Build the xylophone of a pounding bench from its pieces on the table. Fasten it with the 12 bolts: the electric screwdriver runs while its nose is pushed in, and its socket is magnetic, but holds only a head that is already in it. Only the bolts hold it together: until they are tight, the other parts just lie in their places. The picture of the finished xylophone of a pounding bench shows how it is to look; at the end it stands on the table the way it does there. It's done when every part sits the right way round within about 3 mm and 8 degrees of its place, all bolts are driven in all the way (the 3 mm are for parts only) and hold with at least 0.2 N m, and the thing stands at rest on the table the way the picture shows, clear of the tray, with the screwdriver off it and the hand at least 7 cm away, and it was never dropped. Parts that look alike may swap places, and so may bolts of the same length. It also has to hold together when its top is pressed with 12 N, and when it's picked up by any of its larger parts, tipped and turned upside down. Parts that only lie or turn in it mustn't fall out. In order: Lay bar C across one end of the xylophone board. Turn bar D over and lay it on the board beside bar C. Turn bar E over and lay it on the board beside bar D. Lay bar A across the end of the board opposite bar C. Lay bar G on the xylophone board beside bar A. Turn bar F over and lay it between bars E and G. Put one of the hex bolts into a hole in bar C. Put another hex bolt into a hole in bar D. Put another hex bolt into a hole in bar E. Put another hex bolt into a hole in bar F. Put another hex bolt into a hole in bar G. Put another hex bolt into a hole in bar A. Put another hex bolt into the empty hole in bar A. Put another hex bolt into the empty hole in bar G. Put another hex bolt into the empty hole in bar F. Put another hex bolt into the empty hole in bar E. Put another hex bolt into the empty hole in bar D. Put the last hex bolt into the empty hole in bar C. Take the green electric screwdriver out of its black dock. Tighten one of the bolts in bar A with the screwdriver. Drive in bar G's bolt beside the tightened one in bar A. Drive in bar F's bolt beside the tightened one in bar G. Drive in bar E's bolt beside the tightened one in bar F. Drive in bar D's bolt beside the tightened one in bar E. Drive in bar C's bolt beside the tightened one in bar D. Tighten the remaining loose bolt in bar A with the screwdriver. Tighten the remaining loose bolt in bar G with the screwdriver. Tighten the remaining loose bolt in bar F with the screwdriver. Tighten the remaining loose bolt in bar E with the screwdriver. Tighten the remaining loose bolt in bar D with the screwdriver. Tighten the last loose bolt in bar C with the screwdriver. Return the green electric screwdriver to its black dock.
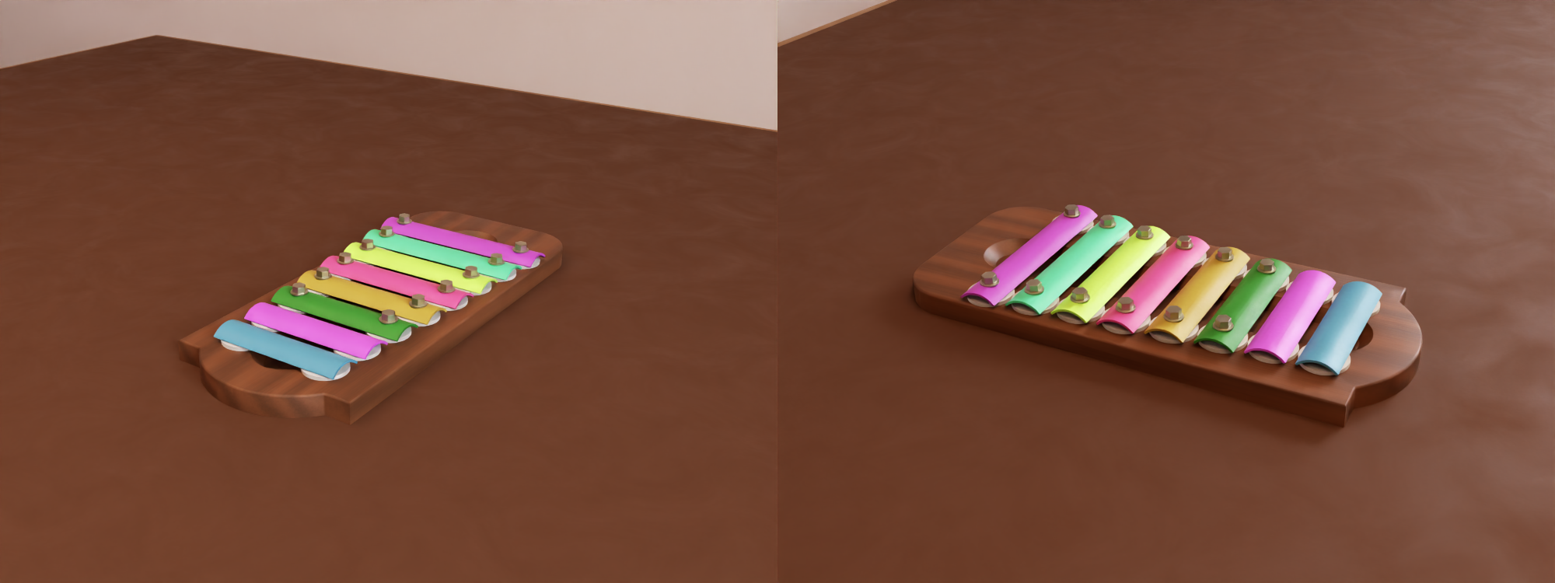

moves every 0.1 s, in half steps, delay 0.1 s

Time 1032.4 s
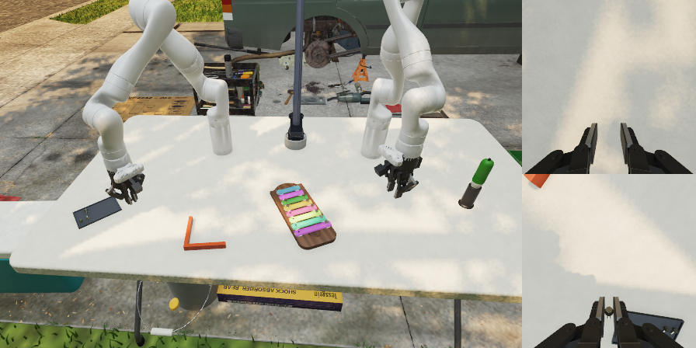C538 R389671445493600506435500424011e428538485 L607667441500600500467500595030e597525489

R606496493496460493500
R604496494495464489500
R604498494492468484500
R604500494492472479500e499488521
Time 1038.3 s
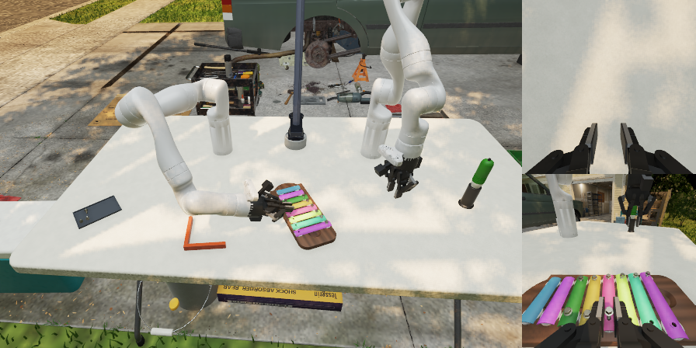C538 R521678438589536529531498405011e412591453 L607667441500600500467500595030e597525489

R500502500
R500504500
R500504500
R500504500
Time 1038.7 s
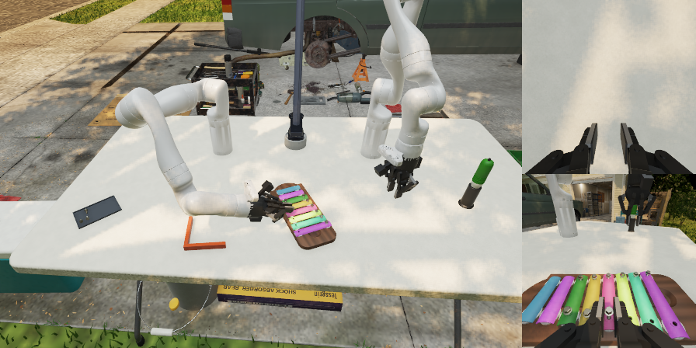C538 R521679438589536529531499405011e412592453 L607667441500600500467500595030e597525489

R500504500
hold
hold
hold
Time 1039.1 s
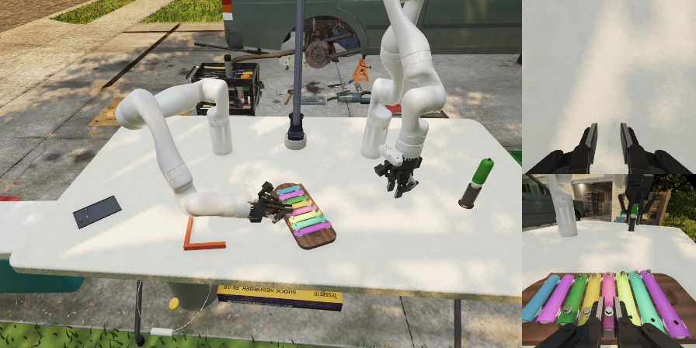C538 R521680438589536529531499405011e412593452 L607667441500600500467500595030e597525489

hold
hold
hold
hold
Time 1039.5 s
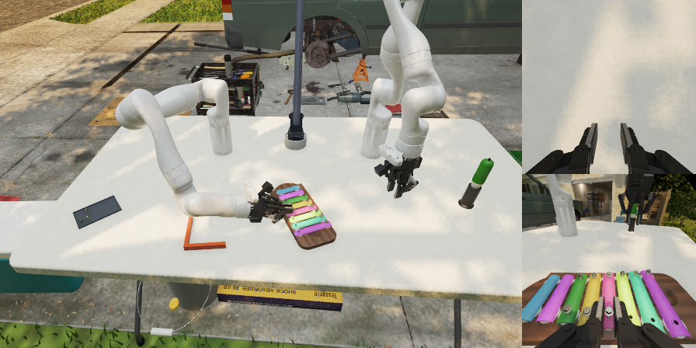C538 R521680438589536529531499405011e412593452 L607667441500600500467500595030e597525489

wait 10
R500504500
hold
R500504500
R500502500
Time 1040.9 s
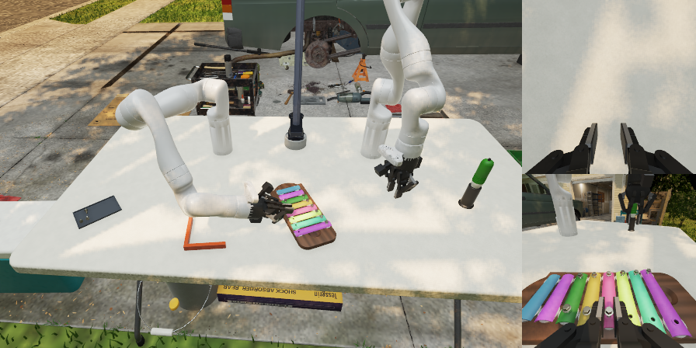C538 R521680438589536529531499405011e412593452 L607667441500600500467500595030e597525489

R500504500
hold
R500502500
R500502500
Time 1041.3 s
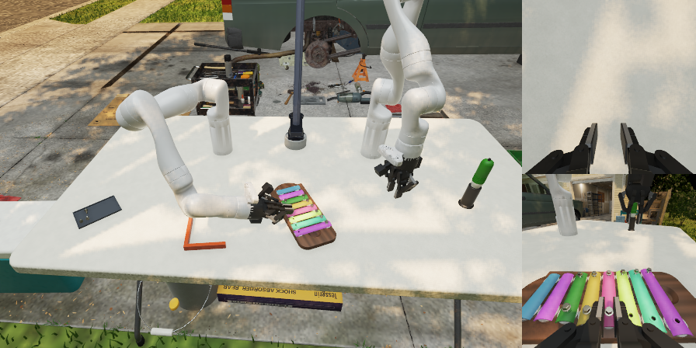C538 R521681438589536529531499405011e412593452 L607667441500600500467500595030e597525489

hold
R500504500
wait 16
R498502501500500500514
R498502501500500500505
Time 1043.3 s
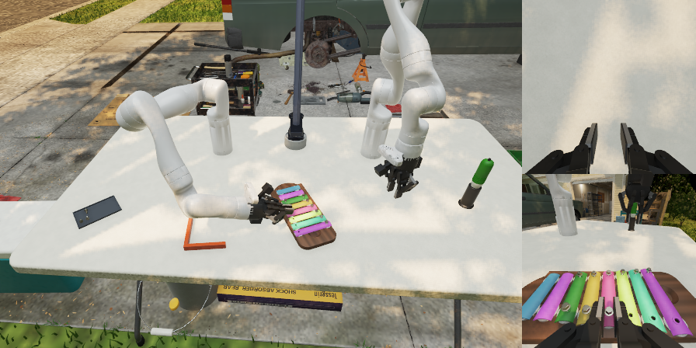C538 R521681438589536529531498405011e412594452 L607667441500600500467500595030e597525489

hold
hold
hold
hold
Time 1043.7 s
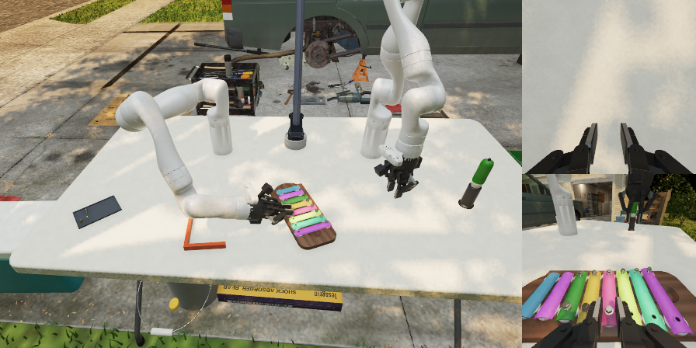C538 R520681438589536529531498405016e412594452 L607667441500600500467500595030e597525489

hold
hold
hold
hold
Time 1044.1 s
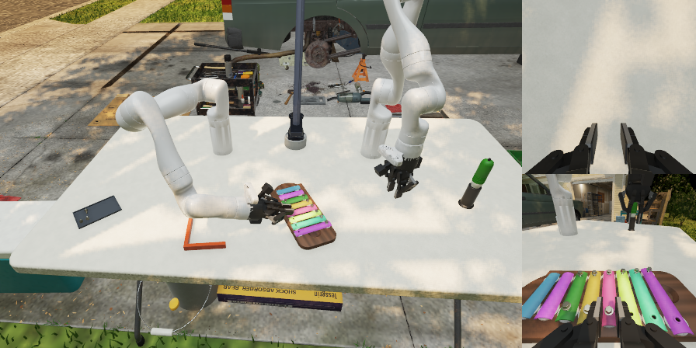C538 R520681438589536529531498405016e412594452 L607667441500600500467500595030e597525489

hold
hold
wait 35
R500490500
R500476500499500503500
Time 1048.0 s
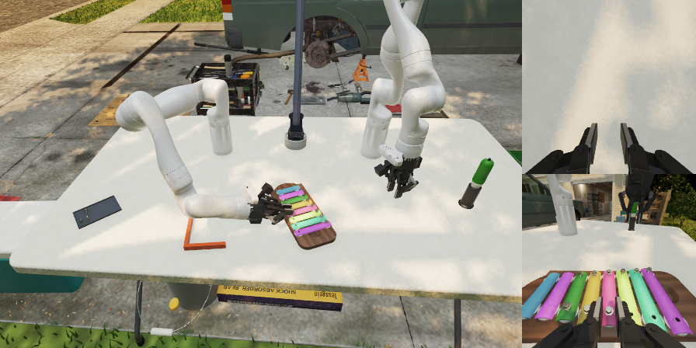C538 R520681438589536529531498405016e412594452 L607667441500600500467500595030e597525489

R480464501495508513500
R454464502492516529500
R427470500488526544500
R415476504488530553500
